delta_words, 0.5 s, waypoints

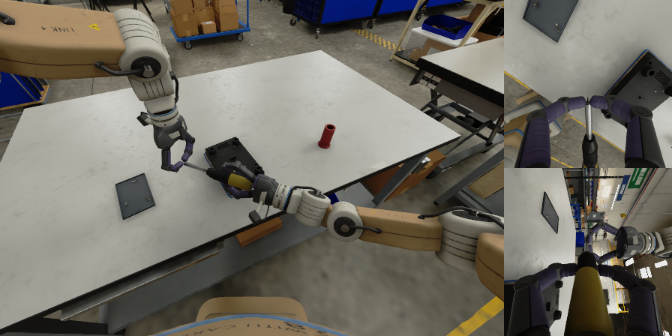R -79 416 321, -92 -2 39, 4 -100 5, 23, tips 0 -21 130, 0 18 131. L -187 422 365, 0 100 -1, 37 1 93, 4, tips 0 11 129, 0 -10 130. Base. Head 0 50. Camera 572, 0 77 64, 100 0 0

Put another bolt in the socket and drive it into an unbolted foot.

R up 1 close 15t500520486i500471481 L left 4 up 2 away 2 open 5t500502501i500497501
